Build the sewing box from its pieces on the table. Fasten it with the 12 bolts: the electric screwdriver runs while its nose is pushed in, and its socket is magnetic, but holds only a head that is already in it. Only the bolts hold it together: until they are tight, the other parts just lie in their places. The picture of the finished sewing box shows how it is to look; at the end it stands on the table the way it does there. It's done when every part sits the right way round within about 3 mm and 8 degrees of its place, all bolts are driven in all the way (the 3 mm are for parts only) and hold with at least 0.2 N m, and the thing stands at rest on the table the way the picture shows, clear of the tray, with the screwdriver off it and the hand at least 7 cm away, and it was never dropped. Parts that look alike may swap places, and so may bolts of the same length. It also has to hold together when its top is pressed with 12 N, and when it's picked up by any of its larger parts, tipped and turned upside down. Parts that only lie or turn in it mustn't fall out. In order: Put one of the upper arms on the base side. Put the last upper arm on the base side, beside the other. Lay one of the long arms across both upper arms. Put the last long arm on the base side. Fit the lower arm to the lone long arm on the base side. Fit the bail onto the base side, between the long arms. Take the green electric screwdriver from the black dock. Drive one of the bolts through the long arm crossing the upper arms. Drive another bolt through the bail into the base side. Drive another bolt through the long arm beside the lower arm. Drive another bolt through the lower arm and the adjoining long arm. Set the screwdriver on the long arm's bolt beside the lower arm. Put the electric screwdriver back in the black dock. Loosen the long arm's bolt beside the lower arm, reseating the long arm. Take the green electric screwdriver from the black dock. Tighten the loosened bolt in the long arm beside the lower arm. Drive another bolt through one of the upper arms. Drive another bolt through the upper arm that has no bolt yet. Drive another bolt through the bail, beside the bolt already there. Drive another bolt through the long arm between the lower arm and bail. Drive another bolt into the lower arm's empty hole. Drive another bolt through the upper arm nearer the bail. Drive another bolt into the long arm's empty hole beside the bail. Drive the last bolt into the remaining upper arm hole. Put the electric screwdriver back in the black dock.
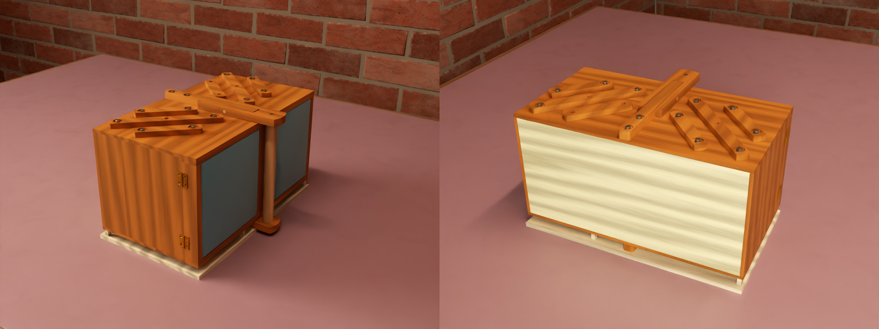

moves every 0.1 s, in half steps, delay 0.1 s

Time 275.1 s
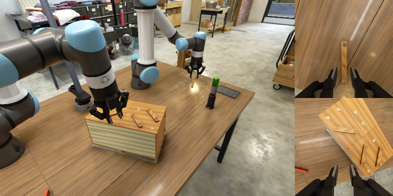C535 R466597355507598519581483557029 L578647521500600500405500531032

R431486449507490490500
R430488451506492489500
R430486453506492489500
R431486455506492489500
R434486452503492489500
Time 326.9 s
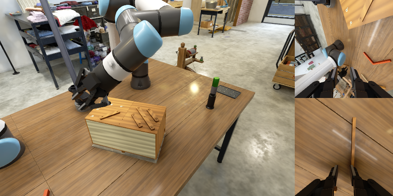C535 R307648277500600499517501598029 L444578354425566502555565448031

R502524520
R501526510
R501522501
R501514499
R500508500
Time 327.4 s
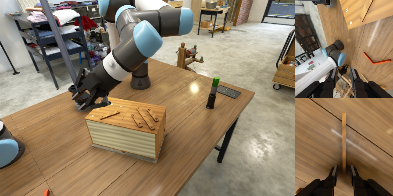C535 R308654281500600499517501599029 L444578354425566502555565448031

R500502500
hold
R500500500500500500471
hold
hold
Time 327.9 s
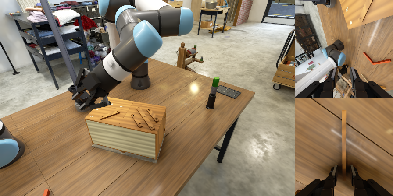C535 R308655281500600500517500599029 L444578354425566502555565448031

hold
hold
hold
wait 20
R500498500 L500500500499502499500
R500494500 L500500500496506496500
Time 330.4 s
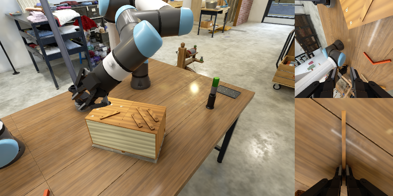C535 R308655281500600500517500599007 L444578354425566502555565448031

R501482501 L497500500492512494500
R503470500 L496498498489518494500
R511460506504498496500 L496496498485526490500
R524454514509496492500 L496496498481532488500
R540452520512494486500 L494494497479536486500
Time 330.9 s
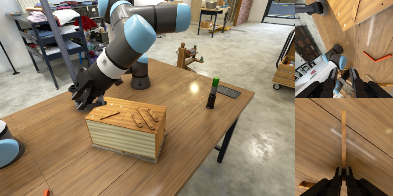C535 R311646283502600502516498599007 L443578354431572508547552429031

R558456528516492482500 L495496494479536486500
R572462537523492478500 L494496497482532489500
R585468547529490476500 L497496497486526491500
R591470552534488474500 L497498497490520493500
R593470553536488477500 L497498500493514495500
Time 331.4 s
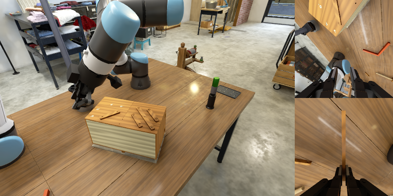C535 R331636294519595524505475597007 L442577353442580514529536411031

R591470552539490480500
R590468550539490483500
R590468550540490487500
R591468552541490489500
R590468553543490493500
